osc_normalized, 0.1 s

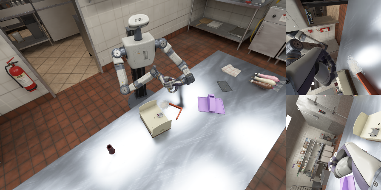R 540 135 292, 59 78 20, 81 -55 -21, 0, tips 15 31 122, 20 38 121, 4 34 118, -10 38 74, -22 37 73. L 481 137 98, 44 -71 -54, 86 52 2, 0, tips 17 -39 107, 19 -52 108, 7 -43 71, -10 -40 63, -22 -40 56. Base. Camera 1245 -323 1075, -64 17 -75, 32 94 -7

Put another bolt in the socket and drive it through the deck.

[0.001, -0.001, 0.010, 0.000, 0.000, 0.000, 1.00, 0.000, 0.000, 0.000, 0.000, 0.000, 0.000, 0.000, 0.000, 0.000, 0.000, 0.000, 0.000, 0.000, 0.000, 0.000, 0.001, 0.000, -0.004, 0.000, 0.000, 0.000, 1.00, 0.000, 0.000, 0.000, 0.000, 0.000, 0.000, 0.000, 0.000, 0.000, 0.000, 0.000, 0.000, 0.000, 0.000, 0.000, 0.000, 0.000, 0.000]
